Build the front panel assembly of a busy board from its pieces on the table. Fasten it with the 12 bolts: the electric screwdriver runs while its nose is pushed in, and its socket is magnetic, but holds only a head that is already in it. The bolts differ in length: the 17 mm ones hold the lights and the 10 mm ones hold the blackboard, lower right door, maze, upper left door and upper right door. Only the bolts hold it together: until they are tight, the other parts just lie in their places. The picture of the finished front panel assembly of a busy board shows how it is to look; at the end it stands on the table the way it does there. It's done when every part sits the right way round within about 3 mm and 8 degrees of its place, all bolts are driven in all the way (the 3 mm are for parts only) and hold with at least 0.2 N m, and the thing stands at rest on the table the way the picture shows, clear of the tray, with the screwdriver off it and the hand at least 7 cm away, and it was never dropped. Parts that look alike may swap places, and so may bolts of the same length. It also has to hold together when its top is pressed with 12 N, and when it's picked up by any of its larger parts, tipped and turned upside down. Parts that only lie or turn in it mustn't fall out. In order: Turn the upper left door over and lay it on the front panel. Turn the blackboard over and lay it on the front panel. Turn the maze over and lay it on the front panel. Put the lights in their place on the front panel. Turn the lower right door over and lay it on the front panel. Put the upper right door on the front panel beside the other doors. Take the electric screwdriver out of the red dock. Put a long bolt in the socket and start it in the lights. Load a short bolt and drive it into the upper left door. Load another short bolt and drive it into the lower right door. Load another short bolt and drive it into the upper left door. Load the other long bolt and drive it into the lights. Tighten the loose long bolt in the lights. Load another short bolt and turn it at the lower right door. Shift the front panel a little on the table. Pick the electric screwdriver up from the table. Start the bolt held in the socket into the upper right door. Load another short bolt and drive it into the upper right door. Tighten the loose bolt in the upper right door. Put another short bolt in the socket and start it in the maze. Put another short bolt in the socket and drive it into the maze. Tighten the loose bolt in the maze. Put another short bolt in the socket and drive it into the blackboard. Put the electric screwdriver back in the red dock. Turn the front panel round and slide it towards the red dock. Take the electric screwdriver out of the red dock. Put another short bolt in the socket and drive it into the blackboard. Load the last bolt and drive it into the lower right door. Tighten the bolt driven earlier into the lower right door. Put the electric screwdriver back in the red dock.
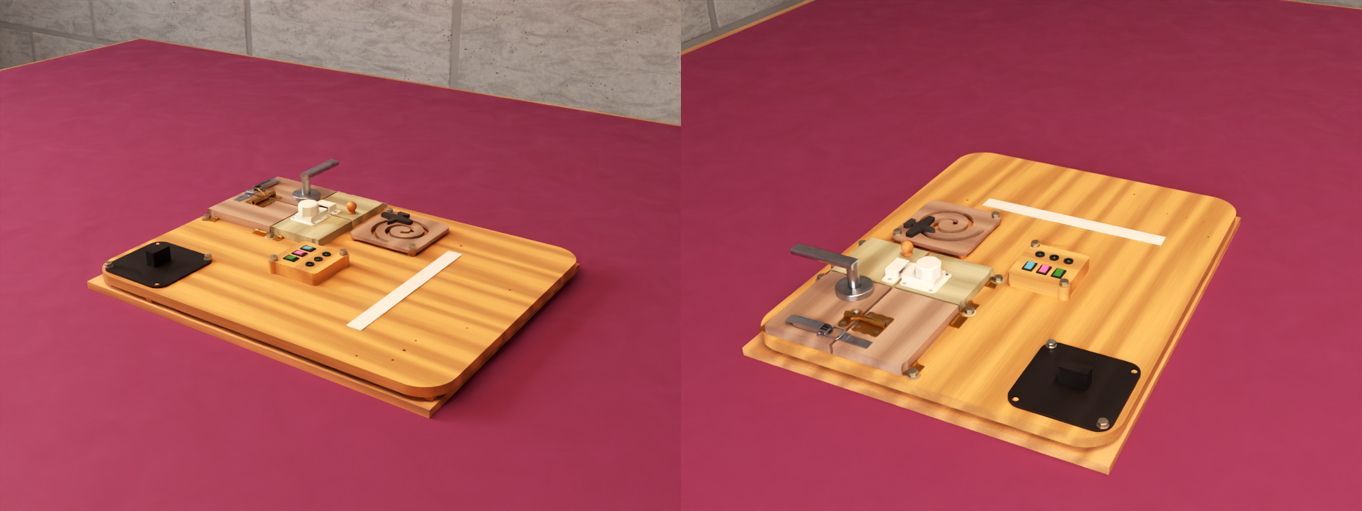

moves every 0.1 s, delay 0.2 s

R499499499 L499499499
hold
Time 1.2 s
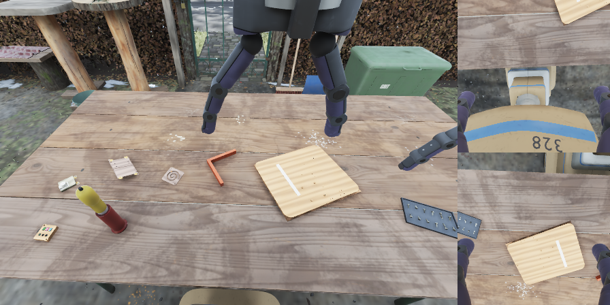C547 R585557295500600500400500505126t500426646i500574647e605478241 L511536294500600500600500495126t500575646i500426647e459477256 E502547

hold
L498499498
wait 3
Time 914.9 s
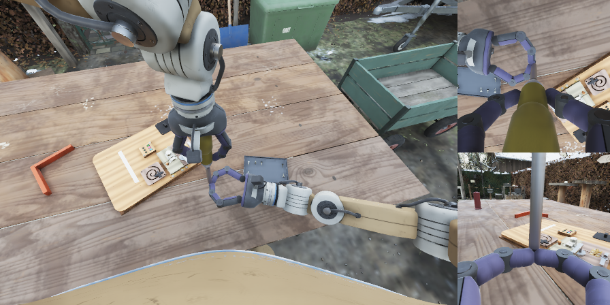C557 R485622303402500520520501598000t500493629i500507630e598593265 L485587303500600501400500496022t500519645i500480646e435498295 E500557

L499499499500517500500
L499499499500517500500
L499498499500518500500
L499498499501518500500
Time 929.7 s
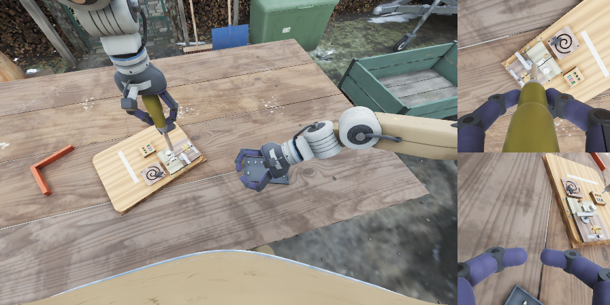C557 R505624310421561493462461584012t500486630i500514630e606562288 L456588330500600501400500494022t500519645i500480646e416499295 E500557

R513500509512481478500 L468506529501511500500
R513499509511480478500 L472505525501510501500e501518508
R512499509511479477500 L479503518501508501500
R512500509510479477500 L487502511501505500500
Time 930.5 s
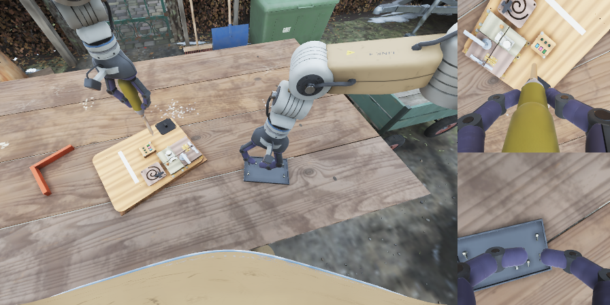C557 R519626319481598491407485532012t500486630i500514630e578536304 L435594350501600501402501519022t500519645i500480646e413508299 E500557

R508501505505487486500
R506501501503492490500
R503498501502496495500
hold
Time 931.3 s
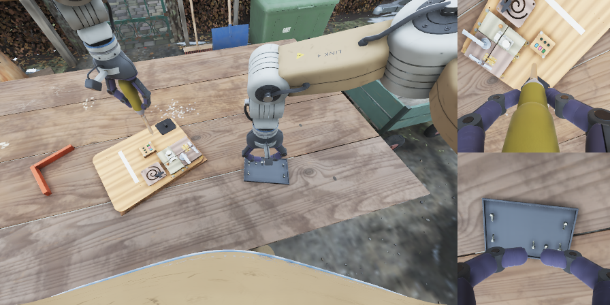C557 R525627324513599500401513504012t500486630i500514630e559530304 L435594350500600502402500519022t500519645i500480646e413508299 E500557

B500499497
B501495484
B503490467
L504497499 B504487457
B503487459
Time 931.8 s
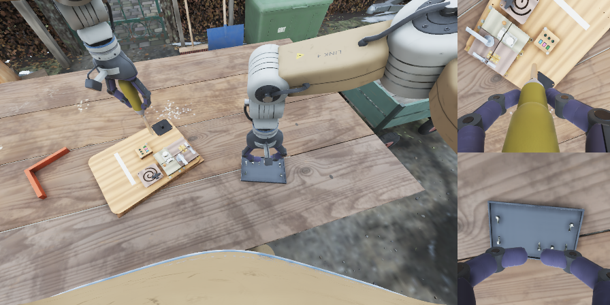C557 R525627324513599500401513504012t500486630i500514630e558531305 L435594350501600502402500519022t500519645i500480646e413508298 E500557

B502490471
hold
hold
hold
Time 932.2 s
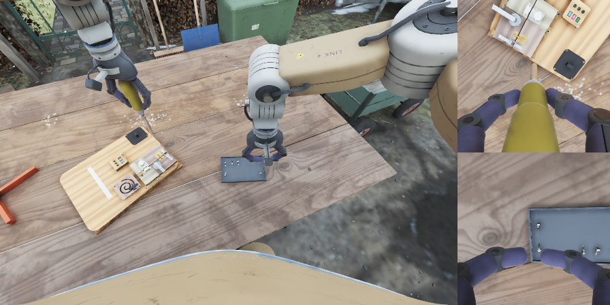C557 R524627323512599500401512504012t500486630i500514630e557530304 L434594350500600502402500519022t500519645i500480646e411508298 E500557

hold
hold
hold
hold
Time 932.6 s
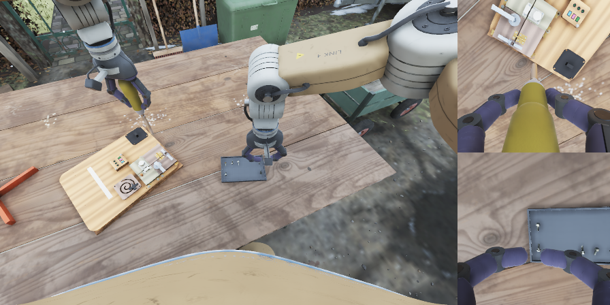C557 R525627324513599500401513504012t500486630i500514630e559530304 L435594350501600502402500519022t500519645i500480646e413508299 E500557

hold
hold
hold
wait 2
R501503498 L501500497
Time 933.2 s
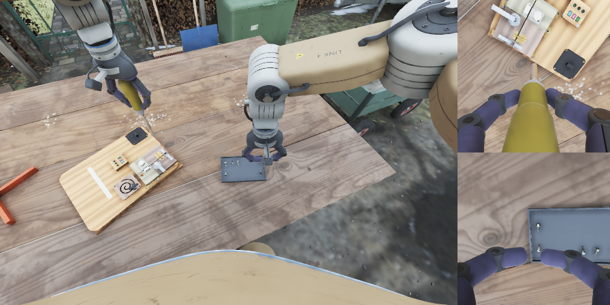C557 R525627324513599500401513504012t500486630i500514630e559530304 L435594350501600502402500519022t500519645i500480646e413508299 E500557

R501509498 L501502497
R501516498 L501507497
R502522498 L501511497
R502523498 L501514497
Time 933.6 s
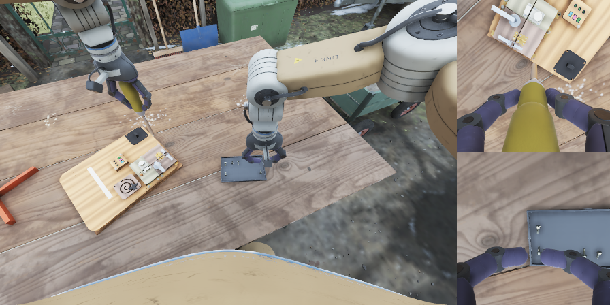C557 R525630324513599500401513504012t500486630i500514630e558532304 L435595350500600502402500519022t500519645i500480646e413509299 E500557

R501520498 L501514498
R501515498 L500511498
R501509499 L500507498e500513504
R501503499 L500503498
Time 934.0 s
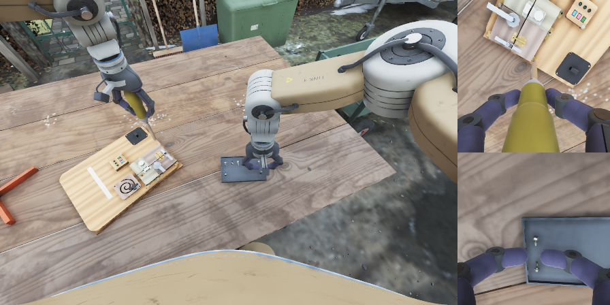C557 R525640323513599499401513504012t500486630i500514630e557539304 L435602350500600502402500519022t500519645i500480646e412513300 E500557

hold
hold
hold
R501499499
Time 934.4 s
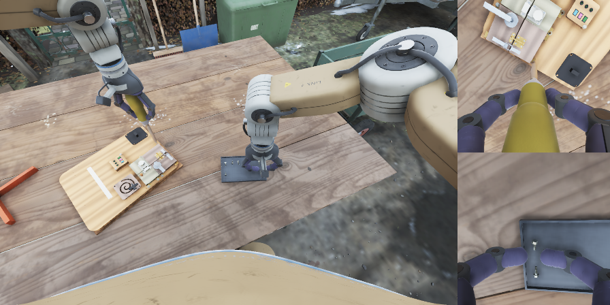C557 R525641323513599500401513504012t500486630i500514630e557541303 L435604350500600502402500519022t500519645i500480646e411516301 E500557

hold
hold
hold
hold
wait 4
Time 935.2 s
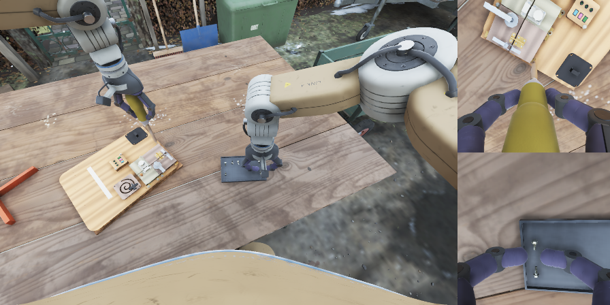C557 R525641323513599500401513504012t500486630i500514630e556541304 L435604350500600502402500519022t500519645i500480646e411515301 E500557

hold
hold
hold
hold
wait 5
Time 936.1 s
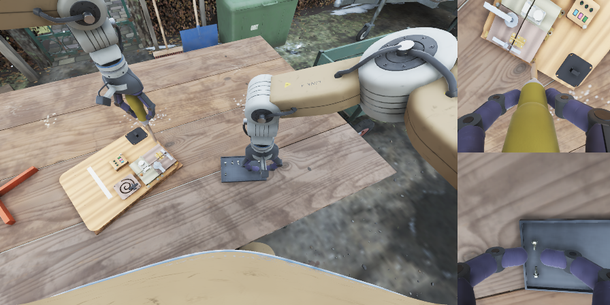C557 R525641323513599500401513504012t500486630i500514630e556541303 L435604350500600502402500519022t500519645i500480646e411515301 E500557

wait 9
L502499498
L503500497
L503500497
L503501497
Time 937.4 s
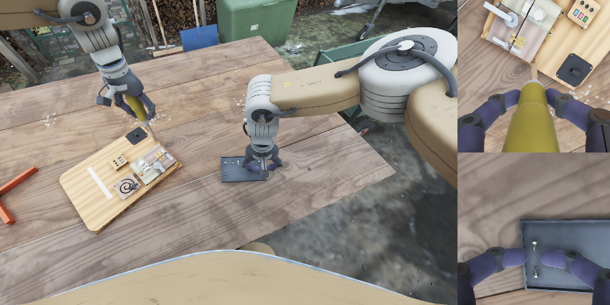C557 R525641323513599500401513504012t500486630i500514630e556541304 L435604350500600502402500519022t500519645i500480646e411516301 E500557

L503501498
L502500499
L501499499
L500499498
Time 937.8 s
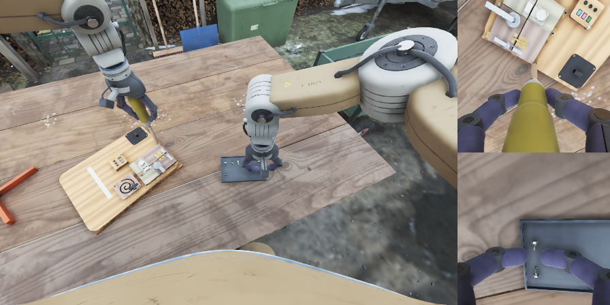C557 R525641323513599500401513504012t500486630i500514630e556541304 L436605349500600502402500519022t500519645i500480646e411516301 E500557

hold
hold
hold
hold
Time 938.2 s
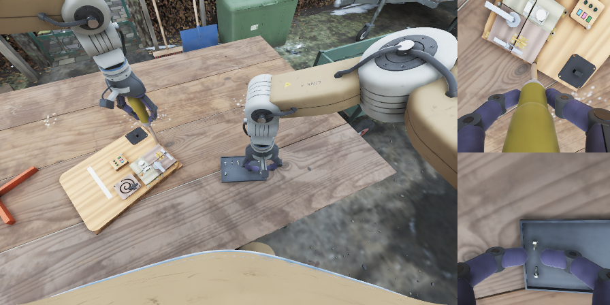C557 R525641323513599500401513504012t500486630i500514630e556541304 L436606349501600502402500519022t500519645i500480646e411517301 E500557

hold
L501498498
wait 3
L500498499
L499499499
L500498498
L500498497
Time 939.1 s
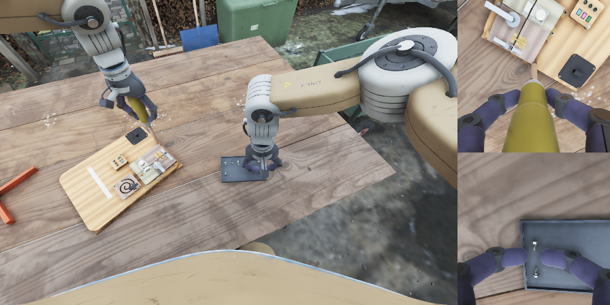C557 R525641323513599500401513504012t500486630i500514630e556541304 L435606349501600502402500519022t500519645i500480646e411517301 E500557

L501499497
L502498497
L502498498
L502499499
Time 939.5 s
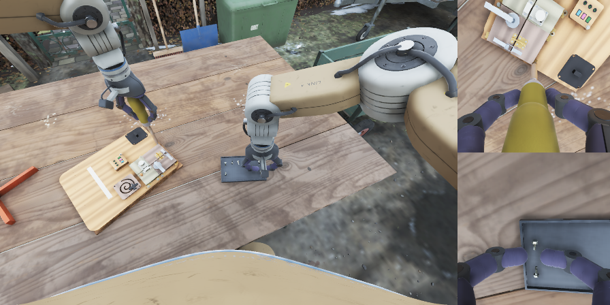C557 R525641323513599500401513504012t500486630i500514630e556541304 L435606349501600502402500519022t500519645i500480646e411516301 E500557

L502499500
hold
L500498499
hold
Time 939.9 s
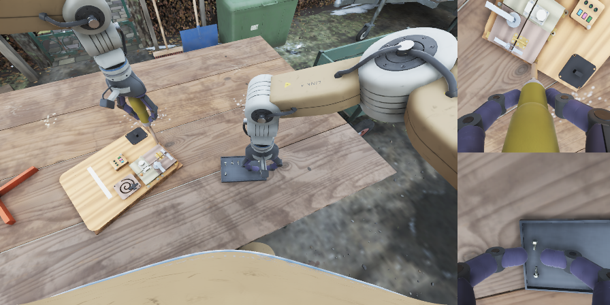C557 R525641323513599500401513504012t500486630i500514630e556541304 L436606349500600502402500519022t500519645i500480646e411517301 E500557

hold
L500499498
hold
L500498498
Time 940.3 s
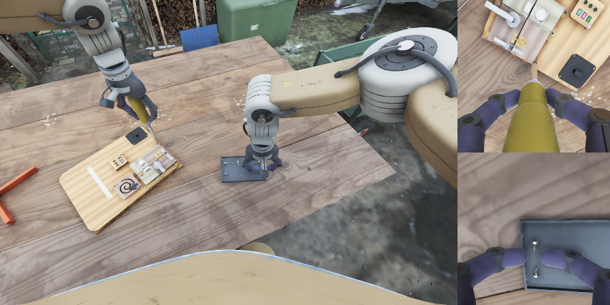C557 R525641323513599500401513504012t500486630i500514630e556541304 L436606349500600502402500519022t500519645i500480646e411517301 E500557

L501498498
hold
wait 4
Le497529506
hold
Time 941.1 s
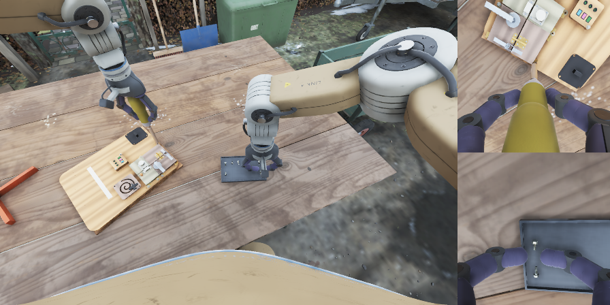C557 R525641323513599500401513504012t500486630i500514630e556541304 L435606349500600502402500519022t500519645i500480646e411517301 E500557

hold
hold
hold
hold
hold
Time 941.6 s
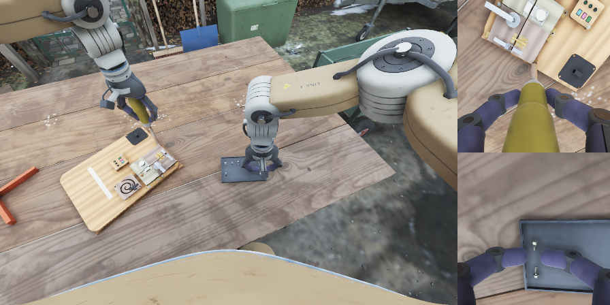C557 R525642323513599500401513504012t500486630i500514630e556541303 L436606349501600502402500519022t500519645i500480646e409524302 E500557

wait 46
L500499498
hold
L500499499
L500498499
L500498498
L500499497
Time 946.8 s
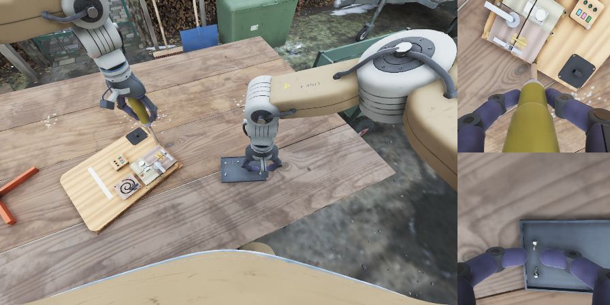C557 R525642323513599500401513504012t500486630i500514630e556541304 L435606350501600502402500519022t500519645i500480646e409524303 E500557

L501499497
L502498497
hold
L502499498
